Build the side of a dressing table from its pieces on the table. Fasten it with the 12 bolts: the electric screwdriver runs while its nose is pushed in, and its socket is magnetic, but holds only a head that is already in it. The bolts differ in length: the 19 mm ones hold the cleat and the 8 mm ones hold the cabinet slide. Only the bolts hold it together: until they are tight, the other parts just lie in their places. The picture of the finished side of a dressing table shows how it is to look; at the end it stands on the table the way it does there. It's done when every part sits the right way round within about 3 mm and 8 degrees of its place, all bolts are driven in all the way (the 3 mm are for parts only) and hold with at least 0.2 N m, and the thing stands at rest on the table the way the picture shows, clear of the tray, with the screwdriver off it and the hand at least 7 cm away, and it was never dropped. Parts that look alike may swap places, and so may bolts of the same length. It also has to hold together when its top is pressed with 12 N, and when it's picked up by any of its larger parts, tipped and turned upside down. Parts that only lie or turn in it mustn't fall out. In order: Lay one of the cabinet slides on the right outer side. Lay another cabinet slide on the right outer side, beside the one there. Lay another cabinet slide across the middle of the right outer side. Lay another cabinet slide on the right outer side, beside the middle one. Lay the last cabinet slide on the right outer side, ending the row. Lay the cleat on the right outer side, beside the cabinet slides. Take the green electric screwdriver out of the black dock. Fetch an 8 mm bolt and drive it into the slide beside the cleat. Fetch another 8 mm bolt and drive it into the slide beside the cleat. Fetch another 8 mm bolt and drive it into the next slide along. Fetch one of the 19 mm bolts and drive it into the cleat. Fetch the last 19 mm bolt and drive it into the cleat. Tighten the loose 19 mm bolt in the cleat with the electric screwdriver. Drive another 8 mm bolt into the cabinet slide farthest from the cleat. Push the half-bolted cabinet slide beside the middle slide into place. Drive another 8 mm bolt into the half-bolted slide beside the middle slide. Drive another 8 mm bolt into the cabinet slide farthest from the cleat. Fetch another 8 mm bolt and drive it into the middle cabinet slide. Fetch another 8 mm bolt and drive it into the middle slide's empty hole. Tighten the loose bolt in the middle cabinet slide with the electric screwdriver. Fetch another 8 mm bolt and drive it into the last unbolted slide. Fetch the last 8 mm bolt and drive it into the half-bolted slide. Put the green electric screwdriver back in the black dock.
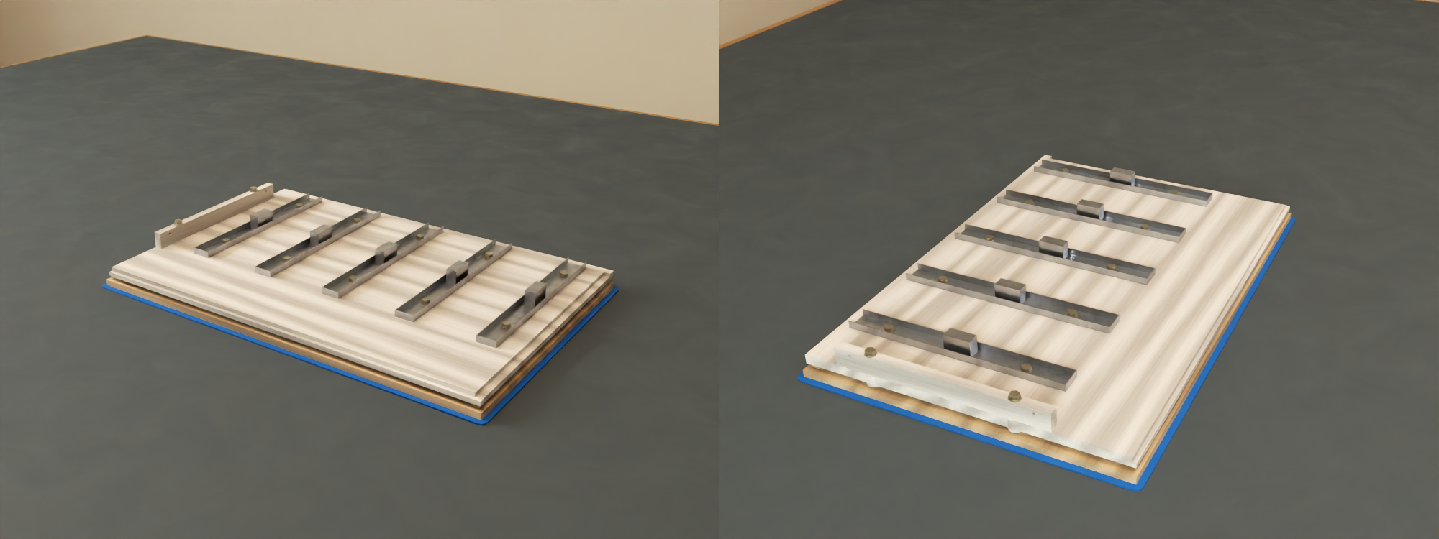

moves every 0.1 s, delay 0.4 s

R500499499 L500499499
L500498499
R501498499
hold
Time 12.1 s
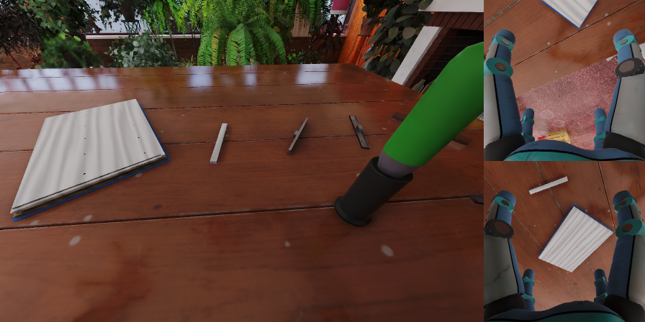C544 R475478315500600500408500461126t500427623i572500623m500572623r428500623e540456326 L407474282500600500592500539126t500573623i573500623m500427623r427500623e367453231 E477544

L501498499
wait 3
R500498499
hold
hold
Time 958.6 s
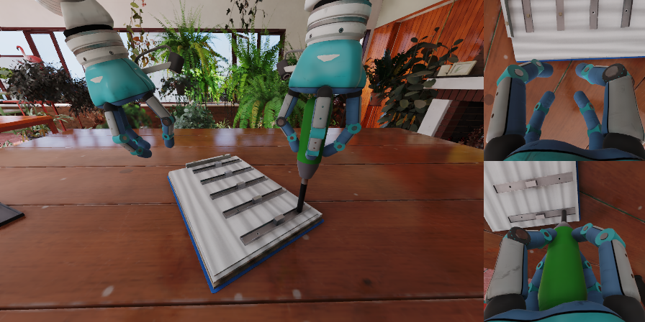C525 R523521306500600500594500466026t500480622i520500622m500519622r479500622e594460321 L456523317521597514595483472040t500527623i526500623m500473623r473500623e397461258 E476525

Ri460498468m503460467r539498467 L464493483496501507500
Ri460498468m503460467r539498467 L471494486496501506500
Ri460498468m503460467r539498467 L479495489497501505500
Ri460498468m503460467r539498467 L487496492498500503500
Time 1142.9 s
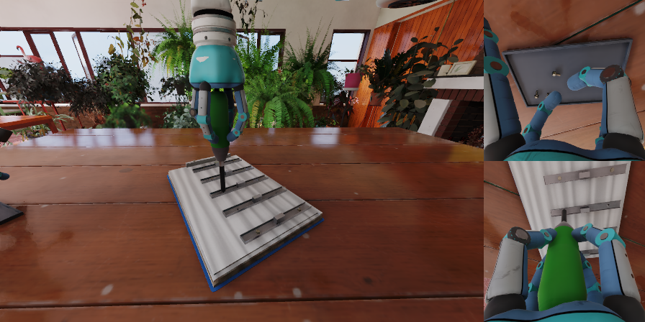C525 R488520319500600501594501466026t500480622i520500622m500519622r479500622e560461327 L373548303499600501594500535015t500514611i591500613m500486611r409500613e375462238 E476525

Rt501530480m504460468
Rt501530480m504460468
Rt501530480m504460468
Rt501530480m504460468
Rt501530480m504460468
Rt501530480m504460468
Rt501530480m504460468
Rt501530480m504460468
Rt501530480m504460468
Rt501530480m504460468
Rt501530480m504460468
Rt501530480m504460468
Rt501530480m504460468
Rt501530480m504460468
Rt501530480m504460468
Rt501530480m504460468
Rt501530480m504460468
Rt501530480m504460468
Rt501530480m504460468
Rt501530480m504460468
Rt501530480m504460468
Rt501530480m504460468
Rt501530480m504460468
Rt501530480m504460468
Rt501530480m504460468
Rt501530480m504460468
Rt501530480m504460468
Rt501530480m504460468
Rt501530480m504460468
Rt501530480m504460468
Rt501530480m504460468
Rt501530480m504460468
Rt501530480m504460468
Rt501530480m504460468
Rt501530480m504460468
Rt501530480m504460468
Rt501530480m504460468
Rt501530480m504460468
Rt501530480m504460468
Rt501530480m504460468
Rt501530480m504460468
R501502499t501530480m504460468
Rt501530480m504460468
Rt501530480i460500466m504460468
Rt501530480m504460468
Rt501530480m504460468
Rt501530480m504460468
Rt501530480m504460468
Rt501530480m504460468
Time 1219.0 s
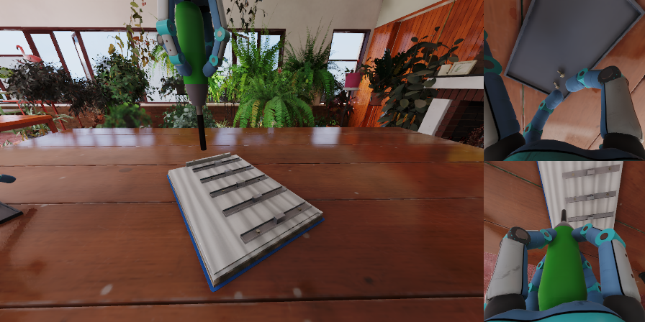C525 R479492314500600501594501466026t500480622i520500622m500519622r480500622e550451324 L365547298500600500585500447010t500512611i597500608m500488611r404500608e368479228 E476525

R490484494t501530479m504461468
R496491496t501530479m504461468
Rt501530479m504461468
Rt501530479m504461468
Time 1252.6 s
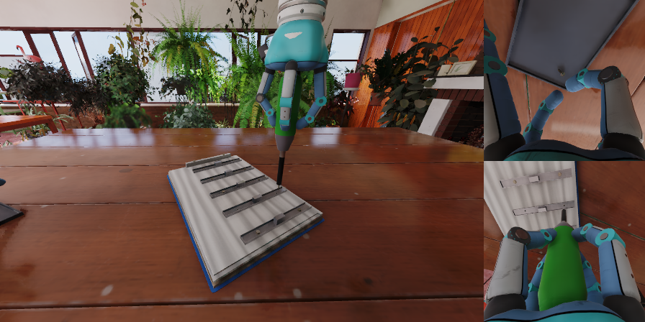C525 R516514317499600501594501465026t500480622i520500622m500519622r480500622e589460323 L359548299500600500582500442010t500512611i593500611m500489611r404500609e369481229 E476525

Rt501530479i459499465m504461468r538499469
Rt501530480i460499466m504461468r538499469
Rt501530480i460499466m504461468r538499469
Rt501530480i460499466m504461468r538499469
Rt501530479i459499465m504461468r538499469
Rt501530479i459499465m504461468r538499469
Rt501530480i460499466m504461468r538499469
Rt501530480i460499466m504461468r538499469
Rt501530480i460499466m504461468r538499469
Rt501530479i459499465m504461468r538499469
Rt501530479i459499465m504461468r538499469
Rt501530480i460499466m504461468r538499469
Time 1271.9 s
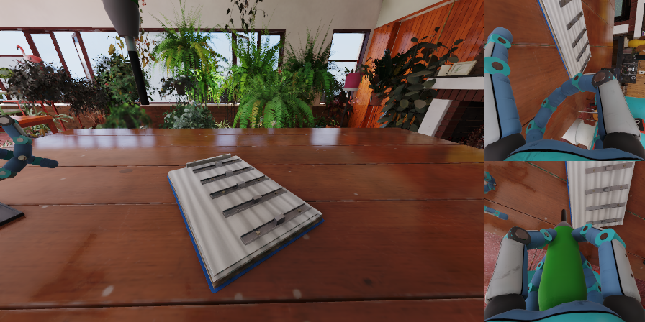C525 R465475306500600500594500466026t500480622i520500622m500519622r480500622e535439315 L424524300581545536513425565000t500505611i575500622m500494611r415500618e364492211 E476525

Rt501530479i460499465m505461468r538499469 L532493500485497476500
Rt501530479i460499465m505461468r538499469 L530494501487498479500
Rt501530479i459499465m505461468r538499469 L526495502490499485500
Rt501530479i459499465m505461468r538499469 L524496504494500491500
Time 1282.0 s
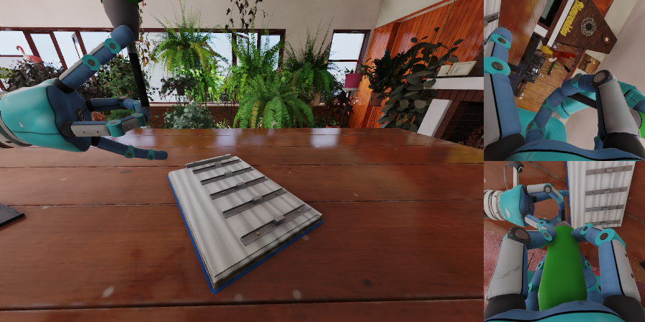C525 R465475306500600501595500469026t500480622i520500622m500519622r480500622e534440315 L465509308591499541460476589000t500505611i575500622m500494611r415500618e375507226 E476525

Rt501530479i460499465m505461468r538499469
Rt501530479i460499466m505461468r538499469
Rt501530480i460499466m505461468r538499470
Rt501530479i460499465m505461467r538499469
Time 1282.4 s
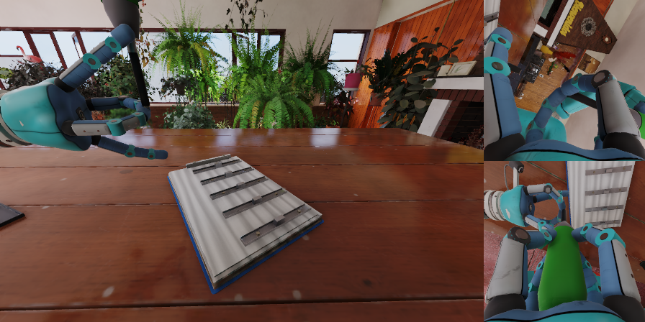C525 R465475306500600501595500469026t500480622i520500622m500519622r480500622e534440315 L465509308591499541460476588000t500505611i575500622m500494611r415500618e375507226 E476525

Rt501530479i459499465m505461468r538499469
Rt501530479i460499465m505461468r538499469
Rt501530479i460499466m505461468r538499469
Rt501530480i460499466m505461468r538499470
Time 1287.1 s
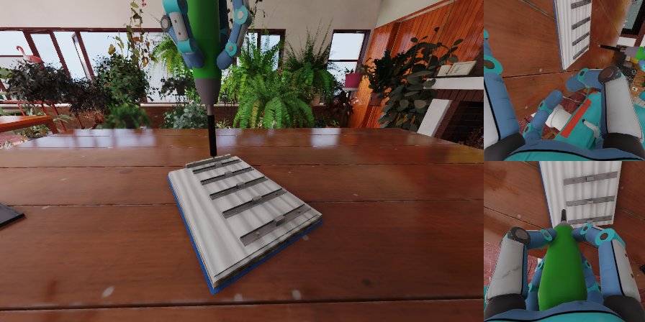C525 R489495305499600501594501467026t500480622i520500622m500519622r480500622e557448324 L420511284571563531515443581011t500512611i596500609m500488611r409500613e360472199 E476525

R501522499t501530479i459499465m505461468r538499470 L461496479498518526500
R500517498t501530479i459499464m505461468r538499469 L462495478496519525500
R500509498500501500500t501530479i459499464m505461468r538499469 L466496480495518523500
Rt501530479i459499465m505461468r538499469 L470497483495516519500
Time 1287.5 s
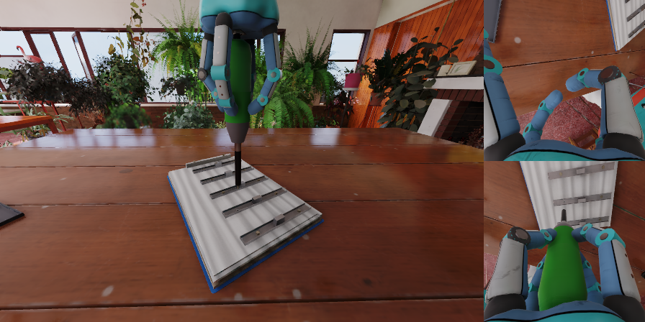C525 R496508305499600501594501466026t500480622i520500622m500519622r480500622e566455326 L402510274544588519557457570011t500512611i596500609m500488611r408500612e360461194 E476525

Rt501530479i460499465m505461468r538499469 L477497487496512514500
Rt501530479i459499465m505461468r538499469 L484497490496509510500
Rt501530479i459499464m505461468r538499469 L492498494497505506500
Rt501530479i459499464m505461468r538499469
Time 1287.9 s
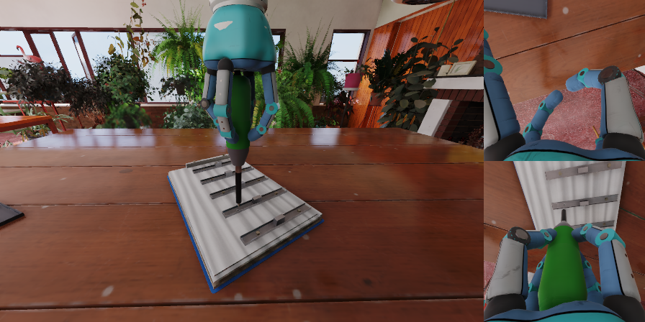C525 R496515304499600501594501465026t500480622i520500622m500519622r480500622e566460327 L385510264513599505585486551011t500512611i596500609m500488611r408500612e361457191 E476525

Rt501530479i459499465m505461468r538499469 L500498499
Rt501530479i460499465m505461468r538499469
Rt501530479i459499465m505461468r538499469
Rt501530479i459499464m505461468r538499469
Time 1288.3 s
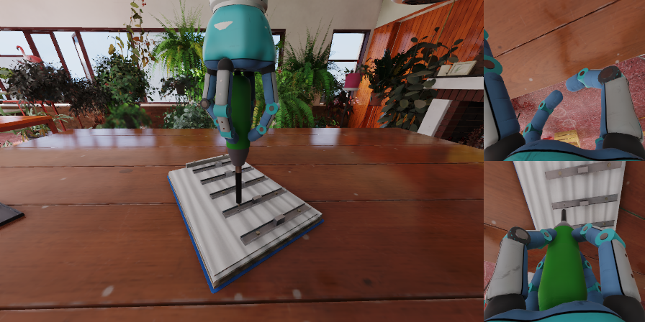C525 R496515304499600501594501465026t500480622i520500622m500519622r480500622e566460327 L378509261500600500591500542011t500512611i596500609m500488611r408500612e361457190 E476525

Rt501530479i459499464m505461468r538499469
Rt501530479i459499465m505461468r538499469
Rt501530479i460499465m505461468r538499469
Rt501530479i459499465m505461468r538499469
Rt501530479i459499464m505461468r538499469
Rt501530479i459499464m505461468r538499469
Rt501530479i459499465m505461468r538499469
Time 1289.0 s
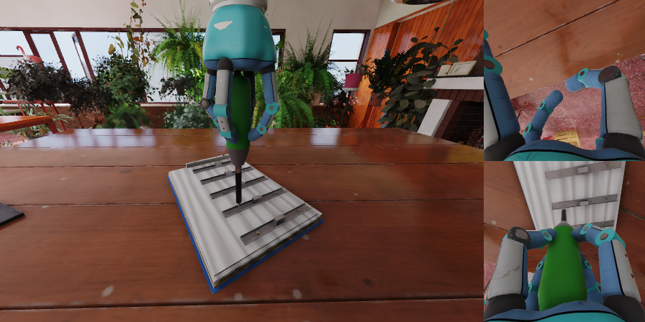C525 R496515305500600501594501465026t500480622i520500622m500519622r480500622e566460327 L378509261500600500591500542011t500512611i596500609m500488611r408500612e361457191 E476525

Rt501530479i460499465m505461468r538499469
Rt501530479i459499465m505461468r538499470
Rt501530479i459499464m505461468r538499469
Rt501530479i459499464m505461468r538499469
Rt501530479i459499465m505461468r538499469
Rt501530479i460499465m505461468r538499469
Rt501530479i459499465m505461468r538499470
Rt501530479i459499464m505461468r538499469
Rt501530479i459499464m505461468r538499469
Rt501530479i459499465m505461468r538499469
Rt501530479i460499465m505461468r538499469
Rt501530479i459499465m505461468r538499470
Rt501530479i459499464m505461468r538499469
Rt501530479i459499464m505461468r538499469
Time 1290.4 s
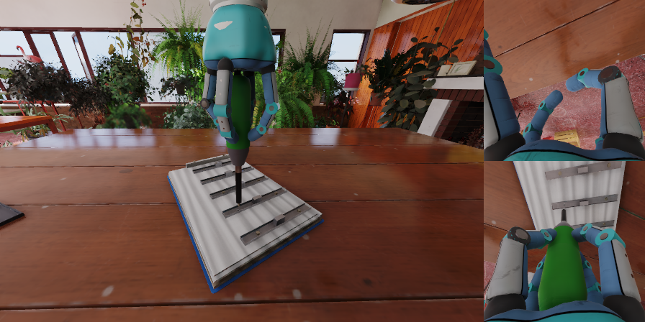C525 R496515304500600501594501465026t500480622i520500622m500519622r480500622e566460327 L378509261500600500591500542011t500512611i596500609m500488611r408500612e361457191 E476525

R500500501t501530479i459499465m505461468r538499469
R499504504t501530479i460499465m505461468r538499469
R499505505t501530479i459499465m505461468r538499470
R500504502t501530479i459499464m505461468r538499469
R500502500t501530479i459499464m505461468r538499469
Rt501530479i459499465m505461468r538499469
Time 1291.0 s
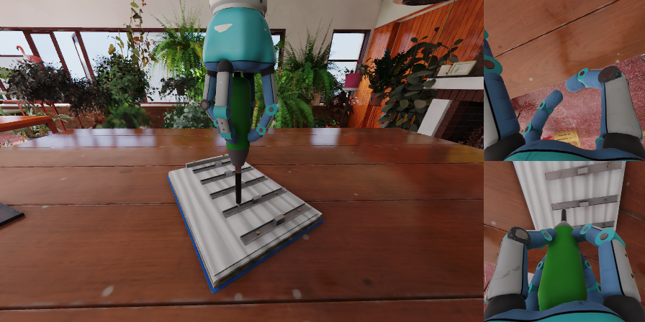C525 R496516305499600501594501465026t500480622i520500622m500519622r480500622e566460327 L378509261500600500591500542011t500512611i596500609m500488611r408500612e361457191 E476525

Rt501530479i459499465m505461468r538499469
Rt501530479i459499465m505461468r538499470
Rt501530479i459499464m505461468r538499469
Rt501530479i459499464m505461468r538499469
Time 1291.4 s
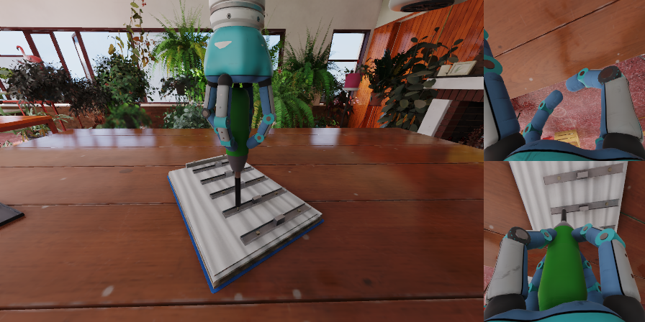C525 R496518306500600501594501465026t500480622i520500622m500519622r480500622e566462327 L378509261500600500591500542011t500512611i596500609m500488611r408500612e361457191 E476525

Rt501530479i459499465m505461468r538499469
Rt501530479i459499465m505461468r538499469
Rt501530479i459499465m505461468r538499470
Rt501530479i459499464m505461468r538499469
R500498499t501530479i459499464m505461468r538499469
R500500499t501530479i459499465m505461468r538499469
R501502498t501530479i459499465m505461468r538499469e500499500
R501501498t501530479i459499465m505461468r538499470
Rt501530479i459499464m505461468r538499469
Rt501530479i459499464m505461468r538499469
Rt501530479i459499465m505461468r538499469
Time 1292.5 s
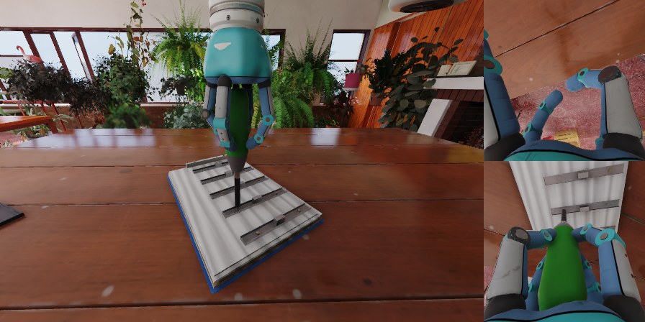C525 R496519306500600501594501465026t500480622i520500622m500519622r480500622e565463327 L378509261500600500591500542011t500512611i596500609m500488611r408500612e361457191 E476525

Rt501530479i460499465m505461468r538499469
Rt501530479i459499465m505461468r538499470
Rt501530479i459499464m505461468r538499469
Rt501530479i459499464m505461468r538499469
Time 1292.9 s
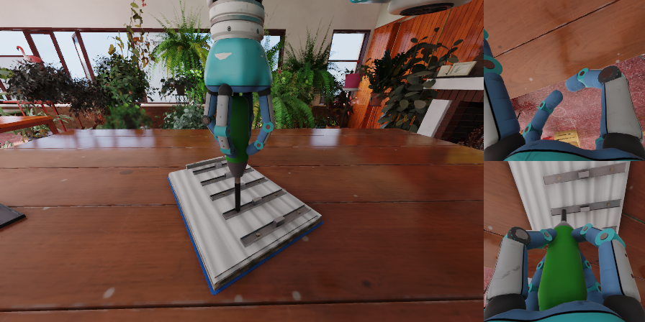C525 R498519307499600501593501464026t500480622i520500622m500519622r480500622e568461327 L380508264500600500592500540011t500512611i596500609m500488611r408500612e362455194 E476525

Rt501530479i459499465m505461468r538499469
Rt501530479i459499465m505461468r538499469
Rt501530479i459499465m505461468r538499469
R500499500t501530479i459499464m505461468r538499469
R500501500t501530479i459499464m505461468r538499469
R501502499t501530479i459499465m505461468r538499469
R501503499t501530479i460499465m505461468r538499469
Rt501530479i460499465m505461468r537499469
Rt501530479i459499465m505461468r537499469
Rt501530479i460499466m505461468r537499470
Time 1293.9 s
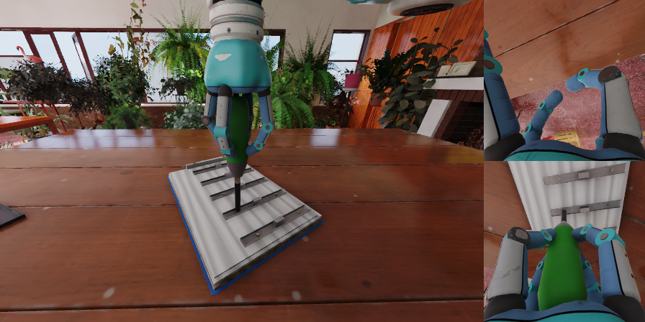C525 R498519308499600501593501464026t500480622i520500622m500519622r480500622e568461327 L380508264500600500592500540011t500512611i596500609m500488611r408500612e362455194 E476525

Rt501530479i460499466m505461468r537499470
Rt501530479i460499466m505461468r537499470e500507501
R500502499t501530479i460499465m505461468r537499470
Rt501530479i460499465m505461468r537499470
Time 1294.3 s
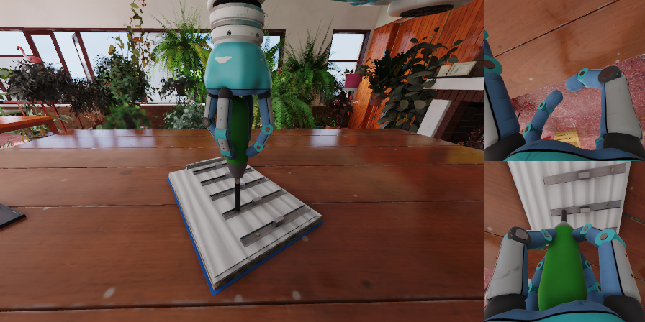C525 R498519308499600501593501464025t500480622i520500622m500519622r480500622e568462327 L380508264500600500592500540011t500512611i596500609m500488611r408500612e362455194 E476525

Rt501530479i460499466m505461468r537499470
Rt501530479i460499466m505461468r537499470
Rt501530479i460499466m505461468r537499470
Rt501530479i460499466m505461468r537499470
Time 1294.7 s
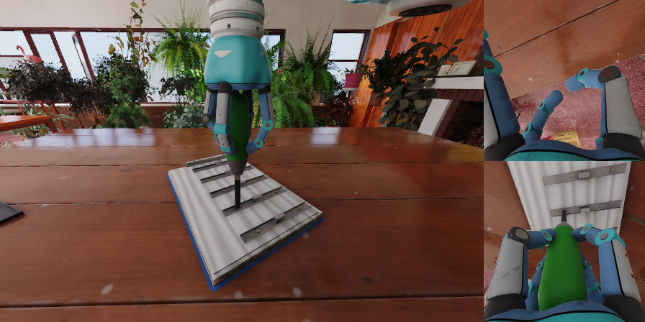C525 R496520306499600501594501465025t500480622i520500622m500519622r480500622e565464328 L378509261500600499591500542011t500512611i596500609m500488611r408500612e361457191 E476525

R501502499t501530479i460499466m505461468r537499470
Rt501530479i460499466m505461468r537499470
Rt501530479i460499466m505461468r537499470
Rt501530479i460499466m505461468r537499470
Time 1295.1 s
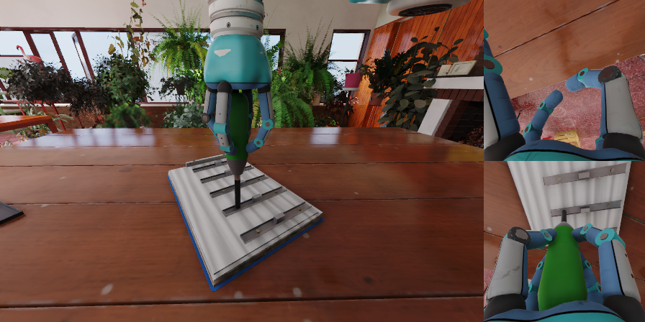C525 R496520306499600501594501465025t500480622i520500622m500519622r480500622e565464328 L378508261500600500591500542011t500512611i596500609m500488611r408500612e361456191 E476525

Rt501530479i460499466m505461468r537499470
Rt501530479i460499466m505461468r537499470
R501502499t501530479i460499466m505461468r537499470
Rt501530479i460499466m505461468r537499470
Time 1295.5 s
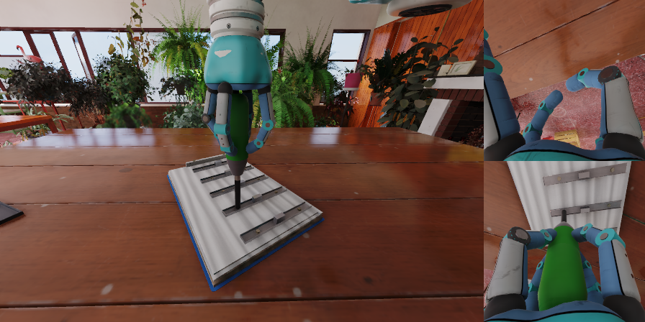C525 R496520306499600501594501465025t500480622i520500622m500519622r480500622e565464328 L378508261500600500591500542011t500512611i596500609m500488611r408500612e361456191 E476525

Rt501530479i460499466m505461468r537499470
Rt501530479i460499466m505461468r537499470
Rt501530479i460499466m505461468r537499470
R500502499t501530479i460499466m505461468r537499470
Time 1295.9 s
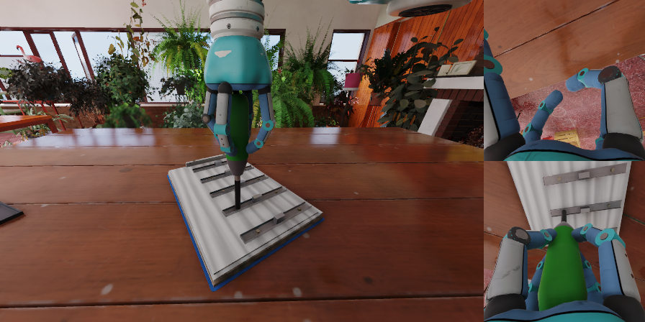C525 R496520306499600501594501465025t500480622i520500622m500519622r480500622e565464328 L378508261500600500591500542011t500512611i596500609m500488611r408500612e361456191 E476525

Rt501530479i460499466m505461468r537499470
Rt501530479i460499466m505461468r537499470
Rt501530479i460499466m505461468r537499470
Rt501530479i460499466m505461468r537499470
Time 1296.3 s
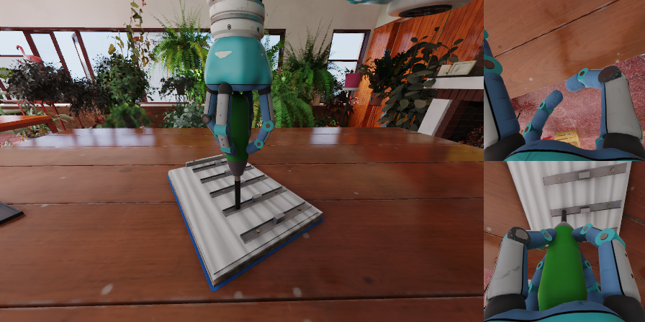C525 R496520306499600501594501465025t500480622i520500622m500519622r480500622e565464328 L378508261500600500591500542011t500512611i596500609m500488611r408500612e361456191 E476525

Rt501530479i460499466m505461468r537499470
R501502500t501530479i460499466m505461468r537499470
Rt501530479i460499466m505461468r537499470
Rt501530479i460499465m505461468r537499470
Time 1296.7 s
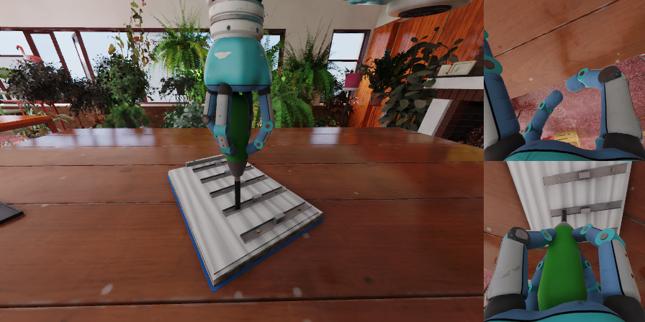C525 R496520306499600501594501465025t500480622i520500622m500519622r480500622e565464328 L378508261500600500591500542011t500512611i596500609m500488611r408500612e361456191 E476525

Rt501530479i460499465m505461468r537499470
Rt501530479i460499466m505461468r537499470
Rt501530479i460499466m505461468r537499470
Rt501530479i460499467m505461468r537499470
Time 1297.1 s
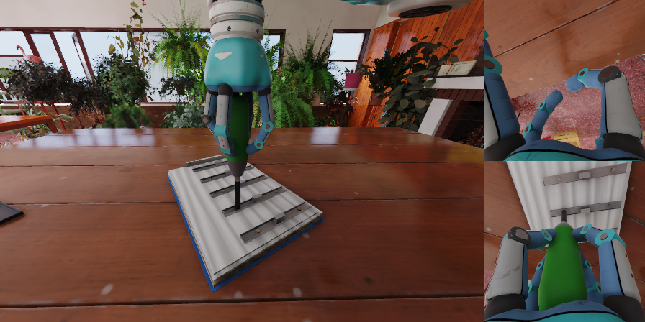C525 R496520306499600501594501465025t500480622i520500622m500519622r480500622e565464328 L378508261500600500591500542011t500512611i596500609m500488611r408500612e361456191 E476525

R500502499t501530479i460499466m505461468r537499470
Rt501530479i460499466m505461468r537499470
Rt501530479i460499466m505461468r537499470
Rt501530479i460499466m505461468r537499470
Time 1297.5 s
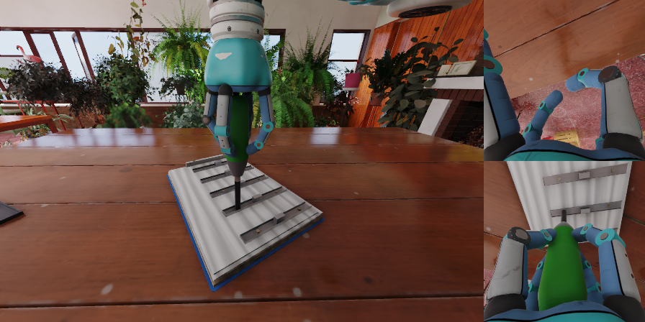C525 R496521306499600501594501466026t500480622i520500622m500519622r480500622e565464328 L378508261500600500591500542011t500512611i596500609m500488611r408500612e361456191 E476525

Rt501530479i460499466m505461468r537499470
Rt501530479i460499466m505461468r537499470
Rt501530479i460499466m505461468r537499470
Rt501530479i460499466m505461468r537499470
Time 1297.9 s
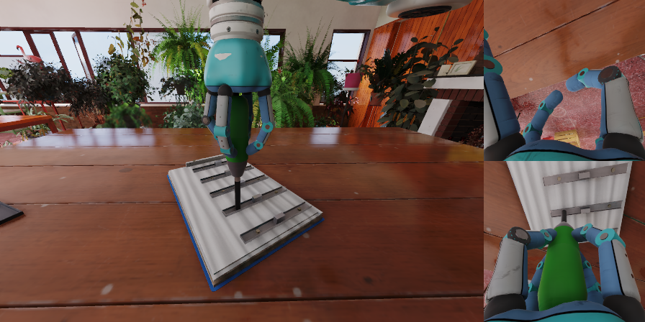C525 R496521306499600501594501465026t500480622i520500622m500519622r480500622e565464328 L378508261500600500591500542011t500512611i596500609m500488611r408500612e361456191 E476525

Rt501530479i460499466m505461468r537499470
Rt501530479i460499466m505461468r537499470
R501499499t501530479i460499466m505461468r537499470
R501495499t501530479i460499466m505461468r537499470
